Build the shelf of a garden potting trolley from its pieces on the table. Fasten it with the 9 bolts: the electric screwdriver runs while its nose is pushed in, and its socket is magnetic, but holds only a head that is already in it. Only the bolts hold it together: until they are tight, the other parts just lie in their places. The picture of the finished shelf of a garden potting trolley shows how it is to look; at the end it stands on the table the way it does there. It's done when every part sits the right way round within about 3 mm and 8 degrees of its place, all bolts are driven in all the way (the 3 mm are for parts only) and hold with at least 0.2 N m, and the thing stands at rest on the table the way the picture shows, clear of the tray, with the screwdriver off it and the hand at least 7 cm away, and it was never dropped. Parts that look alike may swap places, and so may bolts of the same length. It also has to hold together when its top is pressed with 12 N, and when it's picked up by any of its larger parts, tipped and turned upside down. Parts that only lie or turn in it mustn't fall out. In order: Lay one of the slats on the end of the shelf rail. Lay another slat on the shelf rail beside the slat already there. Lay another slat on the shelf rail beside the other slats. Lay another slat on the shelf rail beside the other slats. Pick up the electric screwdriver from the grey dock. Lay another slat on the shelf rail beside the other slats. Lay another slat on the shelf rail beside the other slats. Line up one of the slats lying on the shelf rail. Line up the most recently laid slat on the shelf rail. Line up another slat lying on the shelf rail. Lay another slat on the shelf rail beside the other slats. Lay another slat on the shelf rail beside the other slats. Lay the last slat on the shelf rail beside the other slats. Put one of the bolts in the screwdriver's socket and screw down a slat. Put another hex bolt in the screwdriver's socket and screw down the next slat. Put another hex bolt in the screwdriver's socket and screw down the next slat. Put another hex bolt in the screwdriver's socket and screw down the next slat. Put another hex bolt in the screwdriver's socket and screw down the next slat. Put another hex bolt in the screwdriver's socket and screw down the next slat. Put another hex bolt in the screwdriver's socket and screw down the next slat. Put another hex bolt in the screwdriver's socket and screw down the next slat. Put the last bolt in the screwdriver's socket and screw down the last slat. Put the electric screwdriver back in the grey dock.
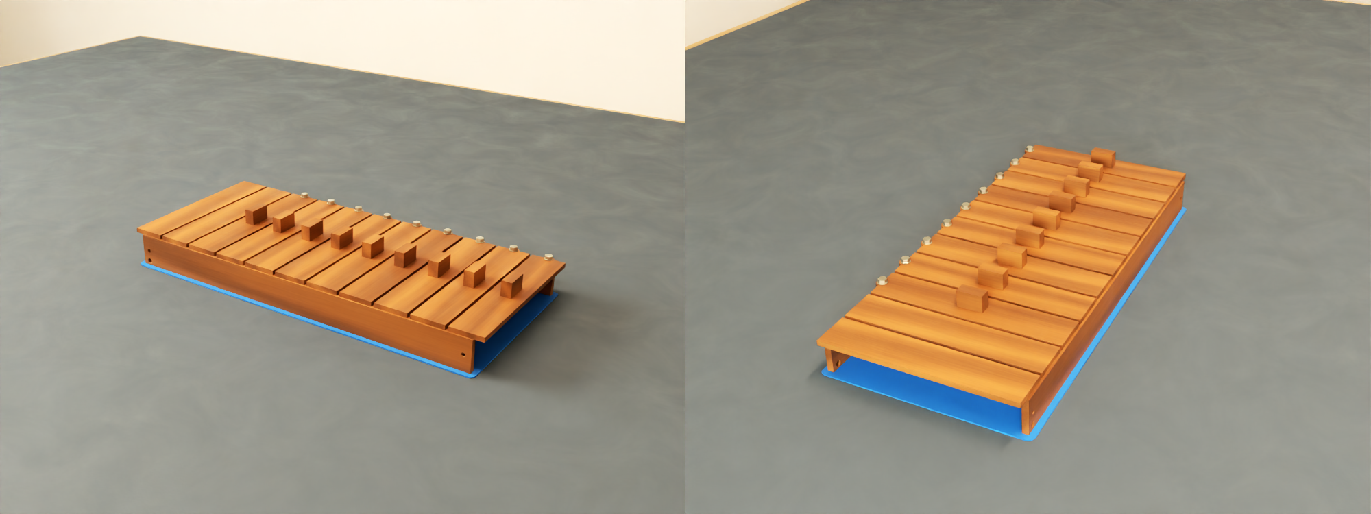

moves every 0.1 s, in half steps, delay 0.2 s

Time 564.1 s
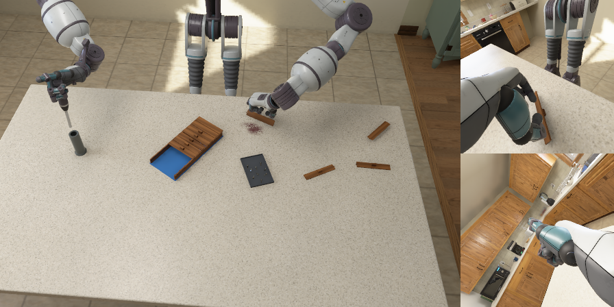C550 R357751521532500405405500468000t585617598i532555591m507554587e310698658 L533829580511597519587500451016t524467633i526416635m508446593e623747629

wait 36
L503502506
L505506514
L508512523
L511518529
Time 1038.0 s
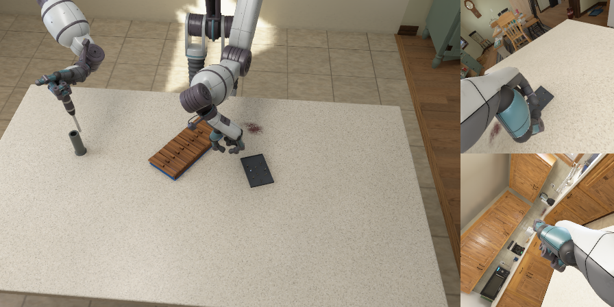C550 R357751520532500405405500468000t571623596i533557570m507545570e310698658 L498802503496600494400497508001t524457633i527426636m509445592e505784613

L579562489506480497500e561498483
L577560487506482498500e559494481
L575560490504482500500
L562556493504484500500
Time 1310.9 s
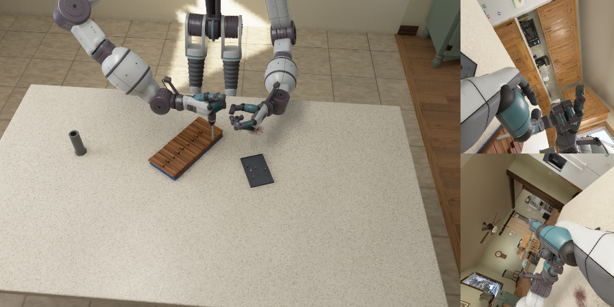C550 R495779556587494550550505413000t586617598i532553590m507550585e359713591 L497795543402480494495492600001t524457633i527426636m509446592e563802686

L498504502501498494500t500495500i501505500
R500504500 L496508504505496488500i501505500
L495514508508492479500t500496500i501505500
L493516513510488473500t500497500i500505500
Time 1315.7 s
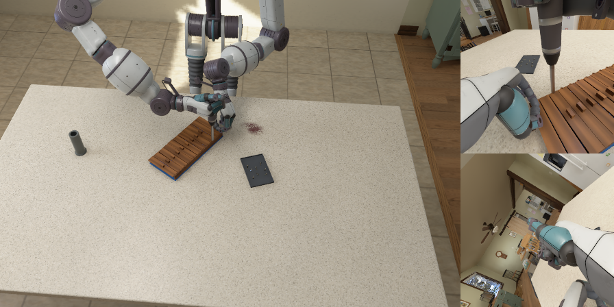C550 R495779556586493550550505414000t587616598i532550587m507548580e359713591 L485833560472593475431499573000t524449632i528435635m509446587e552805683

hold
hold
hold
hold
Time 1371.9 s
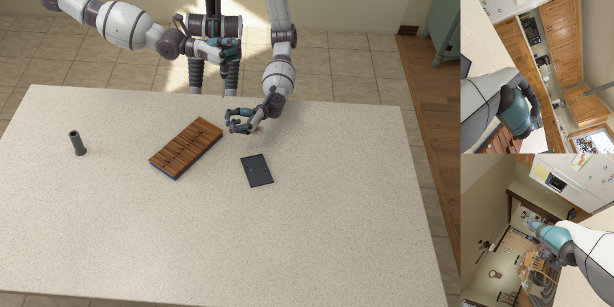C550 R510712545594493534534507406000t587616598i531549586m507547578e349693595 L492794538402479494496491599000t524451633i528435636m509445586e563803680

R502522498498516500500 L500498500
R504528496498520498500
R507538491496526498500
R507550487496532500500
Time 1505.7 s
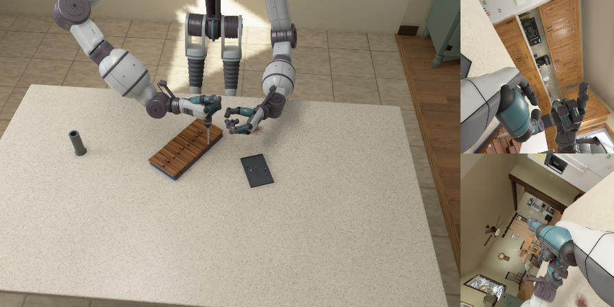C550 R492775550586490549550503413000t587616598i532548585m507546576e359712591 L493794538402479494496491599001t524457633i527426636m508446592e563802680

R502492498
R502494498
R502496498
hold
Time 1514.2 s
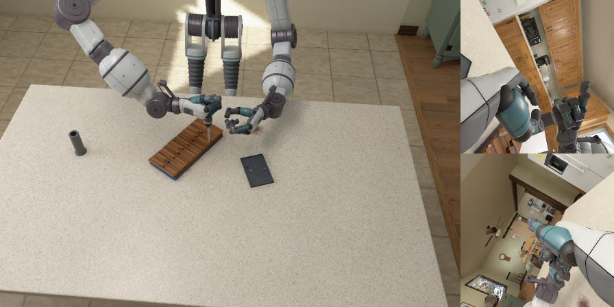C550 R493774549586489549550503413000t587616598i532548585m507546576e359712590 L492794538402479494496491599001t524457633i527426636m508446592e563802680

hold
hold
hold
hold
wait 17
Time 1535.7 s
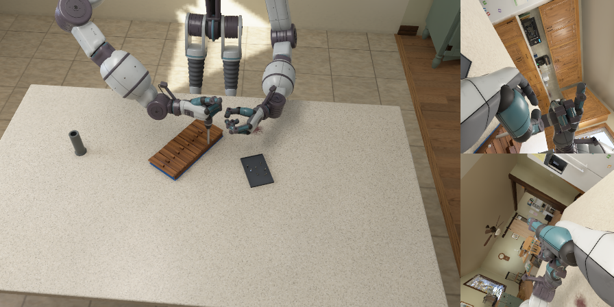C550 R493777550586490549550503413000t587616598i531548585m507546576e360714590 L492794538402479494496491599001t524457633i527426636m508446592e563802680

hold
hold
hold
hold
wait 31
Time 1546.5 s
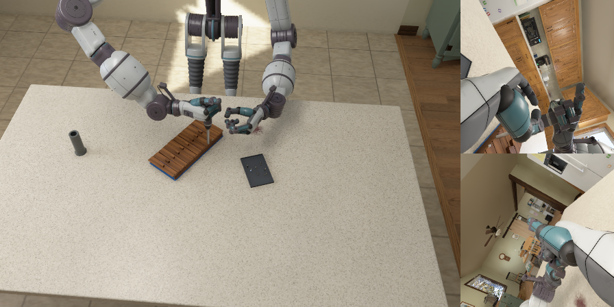C550 R492777549586489549550503413000t587616598i531548585m507546576e360714590 L492794538402479494496491599001t524457633i527426636m508446592e563802680

L500500502500500496500t500496500i500504500
L499506508501498492500t500495500i500506500
R498506500 L498512520505496484500t500495500i501506500
L495516531508494475500t500496500i501505500
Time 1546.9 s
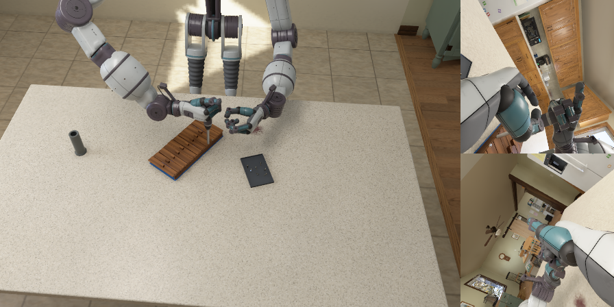C550 R492778549586489549550503413000t587616598i532548585m507546576e360714590 L492795539402481494495491599000t524456633i527428636m508446592e564802680

L495518537507492469500t500496500
L493522537507492467500t500501499i500501499e609450509
L493520537507492469500t500499499i500503498m500500499
L493516535506494473500m500500497e522486528
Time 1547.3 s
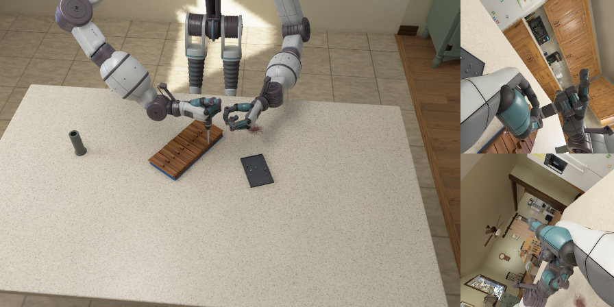C550 R492778549586489549550503413000t587616598i532548585m507546576e360714590 L491799546401501488488487598000t524451634i528433636m508446592e578797685

L491518533506494475500m500500496
Rm500502496 L489520535506492471500m500500496
L489520537507492467500
R500506500 L489524539509492465500
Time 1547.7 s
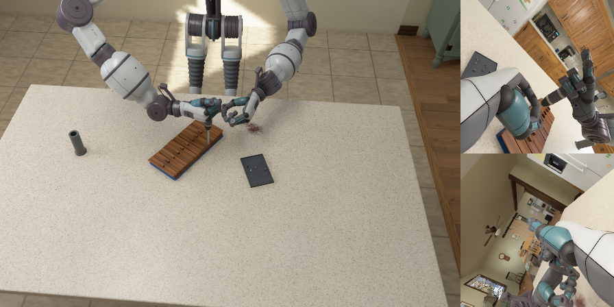C550 R492778549586490549550503413000t587616598i532548585m507545576e360714590 L490804553404521484480485597000t524452633i528435635m508446589e585793691

Ri500501496 L489524539509492463500m500500499
L487524533509492463500
R498506500 L480522526509492463500e436512524
L473522516509492463500e464510497
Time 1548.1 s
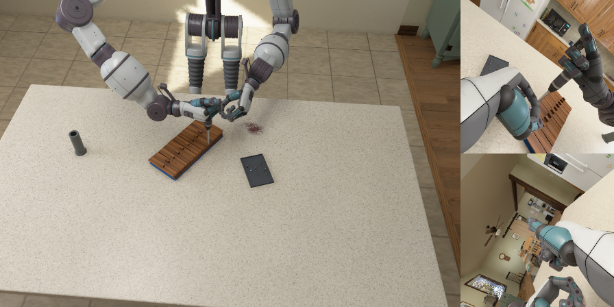C550 R492778549586489549550503413000t587616598i531548585m507545576e360714590 L488811562414546480470486594000t524452633i528435635m508446587e567798704

L468518505509492463500t501498499e482512473
R500508500 L463516493509492463500e486516449
L458514481509492463500e486518425
L454514476509492463500e486518407
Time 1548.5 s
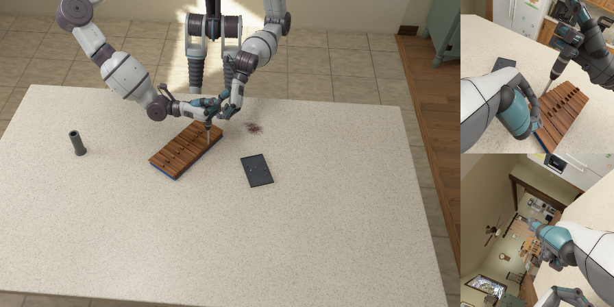C550 R492778549586489549550503413000t587616598i531548585m507545576e360714590 L482816565430568478461489591000t524452633i528435635m508446587e557801705

L451514472509492463500e485516393
R498506500 L451514472509492465500e481512389
L456516474509492467500e475508396
L468524481506494475500e478504426
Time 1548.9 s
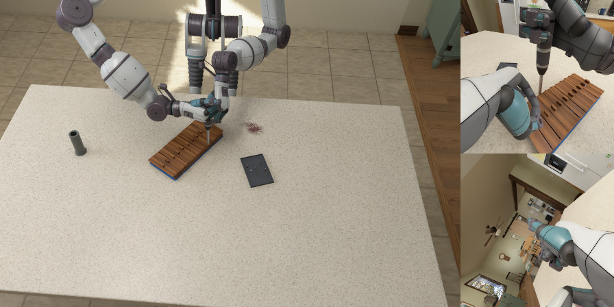C550 R492778549586489549550503413000t587616598i531548585m507545576e360714590 L474820560452585479452495588000t524451633i528435635m508446587e554804687

L481534488505498486500e496498454
R500506502 L492536497503500494500e510496475
L500528498500500498500
L502524500
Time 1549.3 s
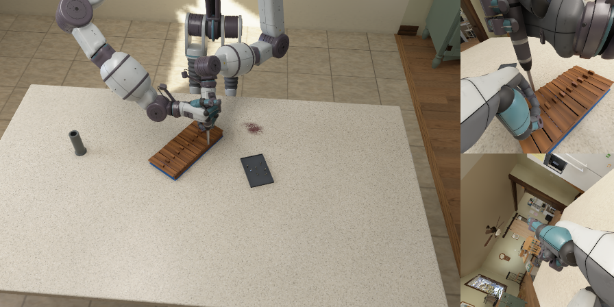C550 R492778549586489549550503413000t587616598i531548585m507545576e360714590 L468826556467593481448499586000t524451633i528435635m508446587e551805671

R498506500 L500514500
L498508500
hold
hold
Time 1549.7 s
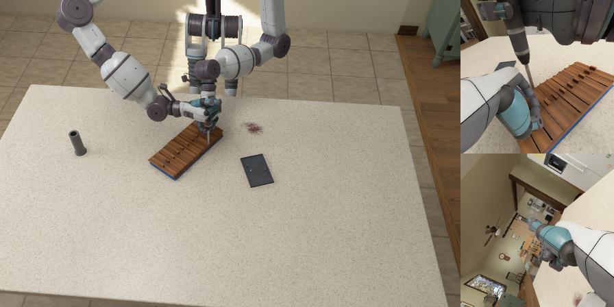C550 R492779549586490549550503413000t587616598i531548585m507545576e360714590 L468830556468593481448500586000t524451633i528435635m508446587e552805670

hold
hold
hold
hold
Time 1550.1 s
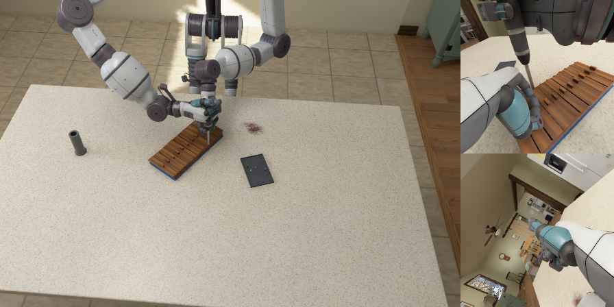C550 R492779549586490549550503413000t587616598i531548585m507545575e360714590 L468830556467593481448500586000t524451633i528435635m508446587e552805670

hold
Ri501501496m500502496
hold
R498506500
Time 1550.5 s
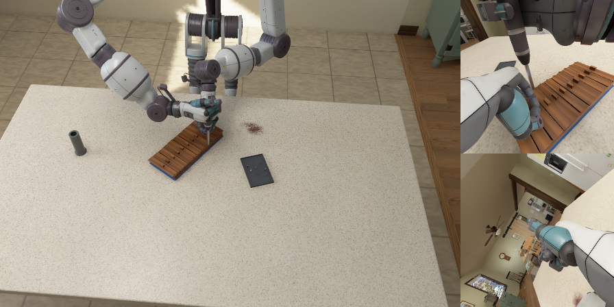C550 R492779549586489550550503414000t587616598i531548585m507545575e361714590 L468830556468593481448500586000t524451633i528435635m508446587e552805670

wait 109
R498502500
R498496500
R498488500500500500500
R498482500
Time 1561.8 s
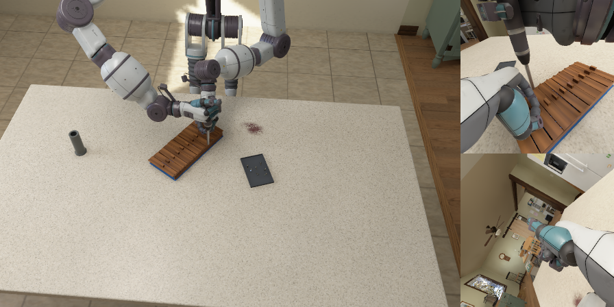C550 R492779549586489549550503413000t587616598i532548584m507545575e360714590 L468830556467593481448500586000t524451633i528435635m508446587e552805670

R500464500 L498500500
R500450500500500502500 L498494500
R494432499498502502500e476452506 L500476502t500499500i500501500
R483422493498506502500 L500454502t500502500i500497500m500500503
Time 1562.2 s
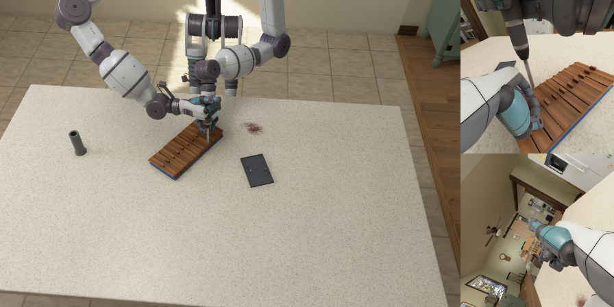C550 R492774549586489549550503413000t587616598i532548584m507545575e359712591 L468830556467593481448499586000t524451633i528435635m508446587e552805670

R473414492500508502500 L504458498500508500500t500505500i499493500m500501504
R463406491500508500500 L509480491500522500500t500505500i499492500m500501504e550488474
R461404487500510500500 L517498489498534500500m500500503
R463404487498510500500e451444538 L519504484496538500500m500499502
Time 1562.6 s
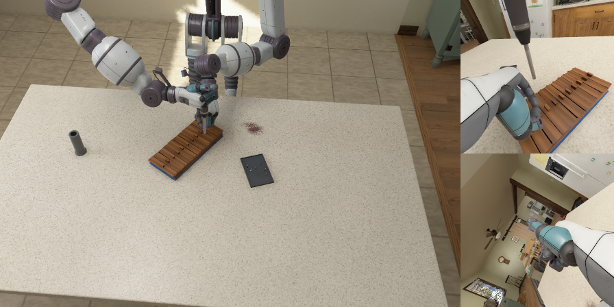C550 R489758548588490546547503412000t587616598i532548584m507545575e351701594 L468822556467592481450500587000t524453633i528432635m509446589e552805668

R465404489498510500500 L519504484496538500500t500501500
R463404489500510500500e457448542 L519502484498538502500
R463408489500510500500 L519500482498538502500
R467416489500510500500 L519502482496538502500
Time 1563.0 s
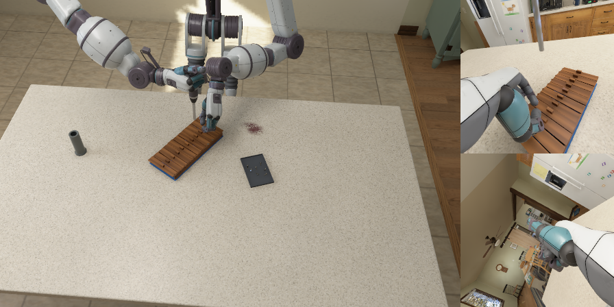C550 R481737545591489539540503408000t587616598i532548584m507545575e340690603 L472822553464592488475502597001t524457633i527426635m509446592e568800661

R475428490500508500500e475464532 L517504485496538502500
R481440494498506500500 L517504485498538502500
R486458495498504500500 L519504482498540502500
R490474495500502500500 L519504482496540502500e568440444
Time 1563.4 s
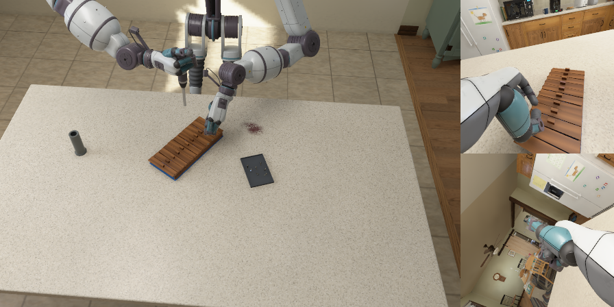C550 R474718542594488532533503406000t587616598i532548584m507545575e332681611 L475822550461592497503505600001t524457633i527426635m509446592e584792653

R494488497 L519502482496538502500
L519500482498538502500
L517502485498538502500
L517502483498538502500
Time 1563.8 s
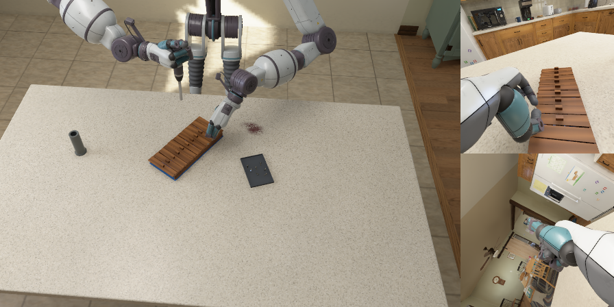C550 R472711542594488530531503405000t587616598i532548584m507545575e330678614 L478823546461592505531508595001t524457633i527426635m509446592e597780641

L519502482498538500500
L519500482498538500500
R500500500500502502500 L517502483498538502500
L517502483498538502500
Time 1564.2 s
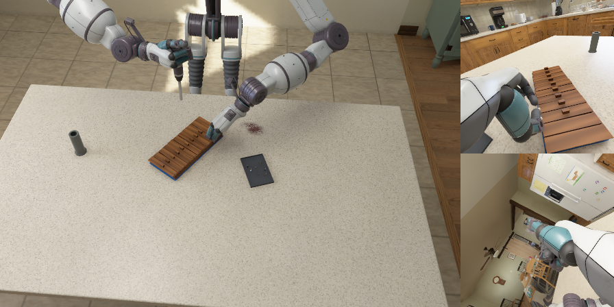C550 R471712542594488530531503405000t587616598i532548584m507545575e330678614 L482823543464592514556510582001t524457633i527426635m509446592e605768629

L515502483498538502500
L515502483496538502500
L515502485496538500500
L515500485498538500500
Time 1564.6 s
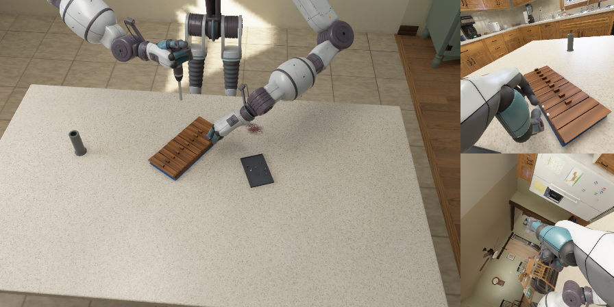C550 R471712541595488530530503405000t587616598i532548584m507545575e330678615 L485823540469593521577512563001t524457633i527426635m509446592e606761620

L515500485498538500500
L513502485498538500500
L515502483498538498500
L513502483498538498500
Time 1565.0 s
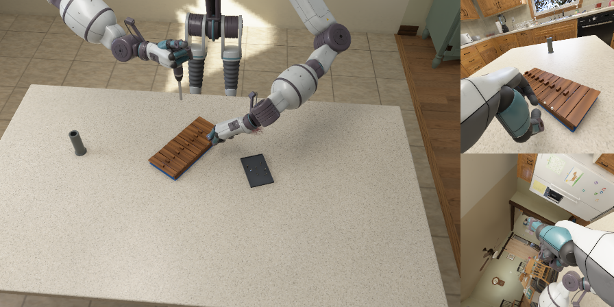C550 R472712541595488530530503405000t587616598i532548584m507545575e330678615 L488823537475593526591514538001t524457633i527426635m509446592e601760613

L515502485498538498500
L513502485498538498500
L515500483498538498500
L513502485498538498500
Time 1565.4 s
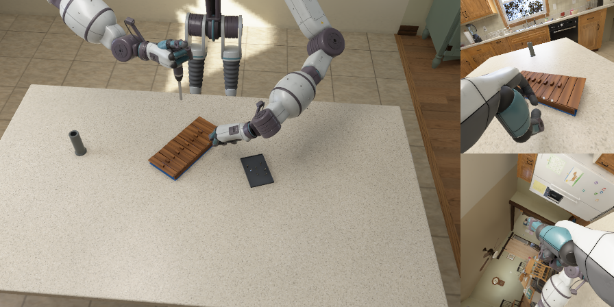C550 R472712541595488530530503405000t587616598i532548584m507545575e330678615 L492824534483594530598515510001t524457633i527426635m509446592e593760605

L513504487498538498500
L515502487496538498500
L515502487496538498500e458478459
L515502487498538496500
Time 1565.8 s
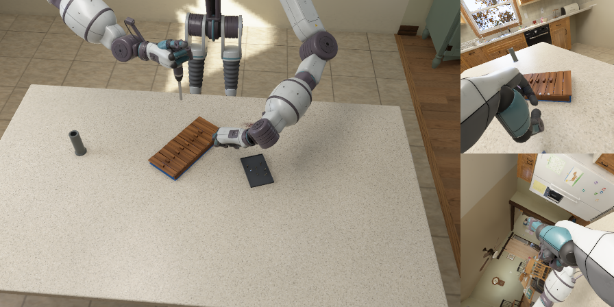C550 R472712541595488530530503405000t587616598i532548584m507545575e330678615 L495824530491595531597516481001t524457633i527426635m509446592e584758596

L513500485498538496500
L513504487498538498500
L513504487496538498500
R500498500498500502500 L515502485496538496500
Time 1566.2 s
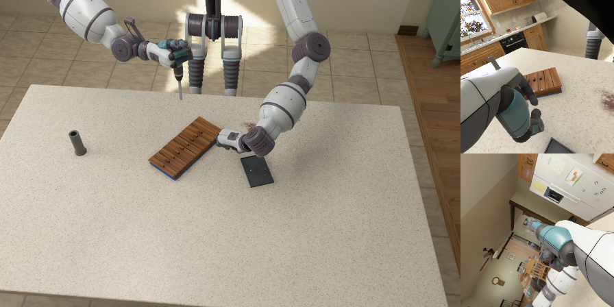C550 R472712541595488530530503405000t587616598i532548584m507545575e330678615 L498824527499596529588515454001t524457633i527426635m509446592e575754588

L515500487496538496500
L515502487496538496500
L513502487496538496500
L515502487496538496500
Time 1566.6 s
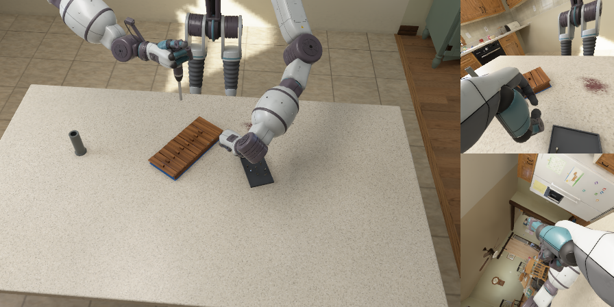C550 R471712541595488530530503405000t587616598i532548584m507545575e330678615 L502824524506597525571513431001t524457633i527426635m509446592e566750582

L515502487496538496500e468478477
L515502489496538496500
L515502489496538498500
L515502489496538498500e480472480
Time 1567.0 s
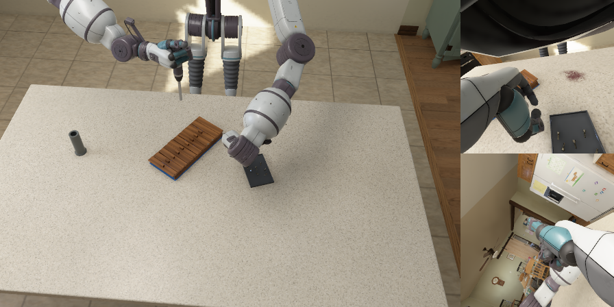C550 R471712541595488530530503405000t587616598i532548584m507545575e330678615 L505825521513597519549511414001t524457633i527426635m509446592e558746577

L517502489496538496500
L515498487496538498500e486470481
L513502489498536498500e488466481
L515500487496536498500
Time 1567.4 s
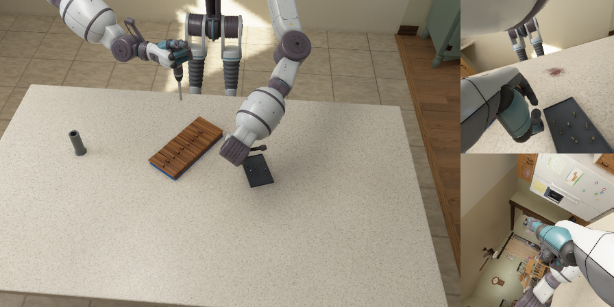C550 R471712541595488530530503405000t587616598i532548584m507545575e330678615 L509825518518598512522508403001t524457633i527426635m509446592e554741573

L517500487496538498500
L517502489496538500500e501480492
L515500489496538500500e503466486
L517500489496538498500
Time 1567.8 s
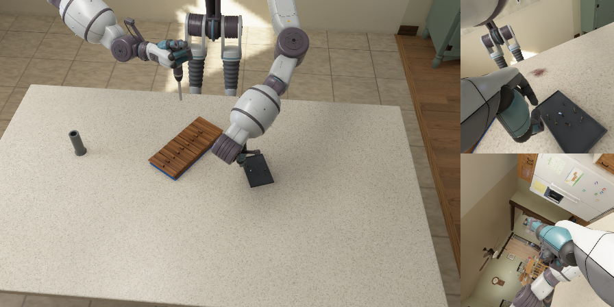C550 R471712541595488530530503405000t587616598i532548584m507545575e330678615 L512826515520598504494505400001t524457633i527426635m509446592e553736570

L515502489496536498500
L515502489496536500500
L515498487496538500500e518478494
L517498487496538500500
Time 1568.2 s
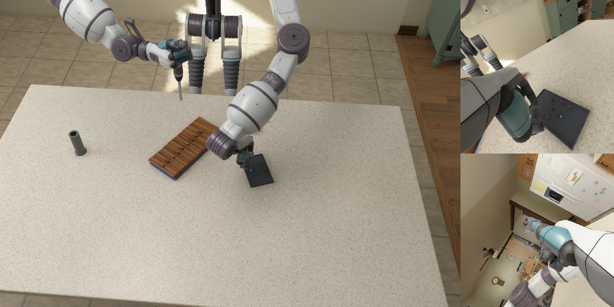C550 R471712541595488530530503405000t587616598i532548584m507545575e330678615 L516826512520598495466502406001t524457633i527426635m509446593e554731569

L513506491498528500500
L508514495498516500500
L502528498498508498500
L500536500
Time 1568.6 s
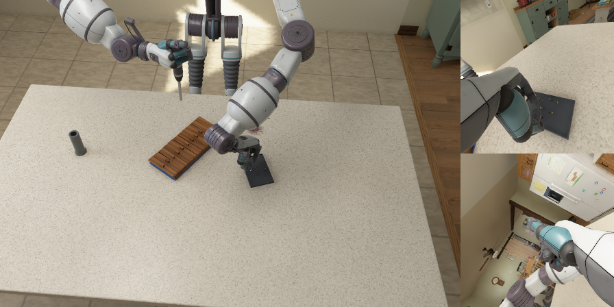C550 R471712541595488530530503405000t587616598i532548584m507545575e330678615 L519826509517598488443500418001t524457633i527426635m509446592e558727568

L500534500500500500500
L502524500
L500512502
L500504502
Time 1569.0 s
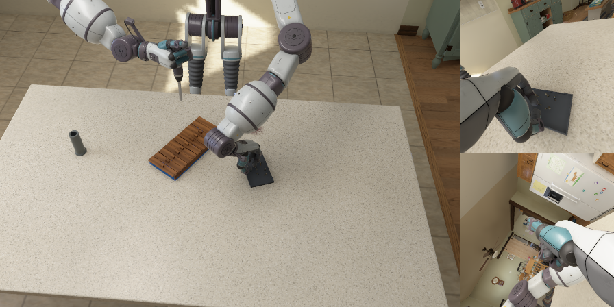C550 R471712541595488530530503405000t587616598i532548584m507545575e330678615 L519833509517598487440500420001t524457633i527426635m509446593e556731569

hold
hold
hold
hold
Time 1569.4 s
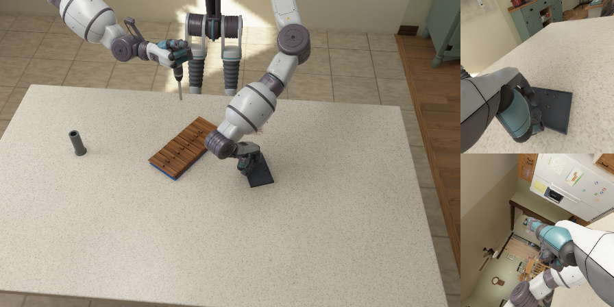C550 R471712541595488530530503405000t587616598i532548584m507545575e330678615 L520835509517598487440499420001t524457633i527426635m509446592e555731569

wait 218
L502500500500502500500
L506502497500506500500
L512506497500510500500
L518508496500514500500
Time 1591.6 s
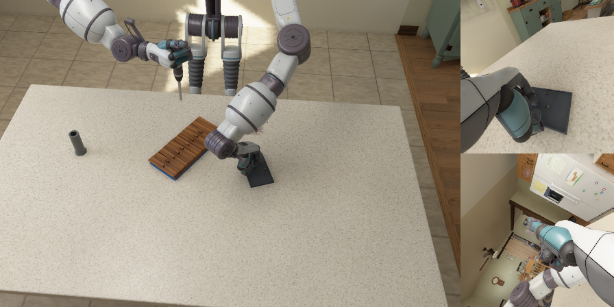C550 R471712541595488530530503405000t587616598i532548584m507545575e330678615 L520835509517598486439499420001t524457633i527426635m509446592e555731569

L520510496500514500500
L514508497500512500500
L508508499500508500500
L504508500
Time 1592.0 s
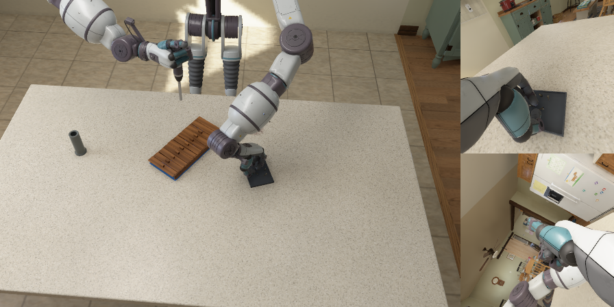C550 R472712541595488530530503405000t587616598i532548584m507545575e330678615 L523837508516598485432500427001t524457633i527426635m509446593e558731569

L502510500
L500508500
L498506500
hold
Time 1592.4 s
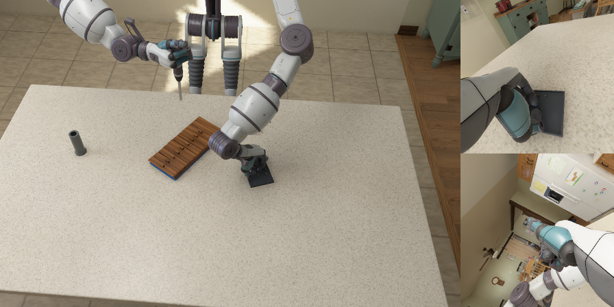C550 R471712541595488530530503405000t587616598i532548584m507545575e330678615 L524839507515598485430500428001t524457633i527426635m509446592e558732570

R500498502
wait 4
Lt500500501
hold
Lt500501501
hold
hold
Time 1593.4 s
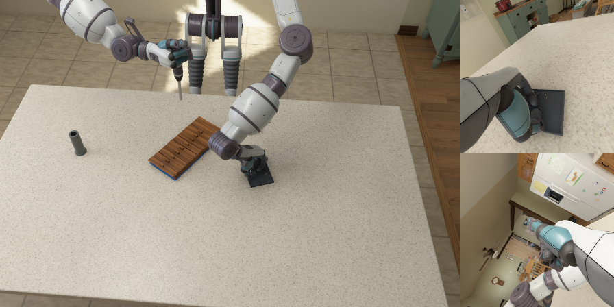C550 R471712542595488530530503405000t587616598i532548584m507545575e330678615 L524839507515598485430500428002t524458633i527426635m509446592e557732570

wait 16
Lt500502500
hold
L502502500
L502500498t500497500i500503500
Lt500495500i501505500
hold
Lt500496500i501505500
Lt500497500i500505500
Lt500497500
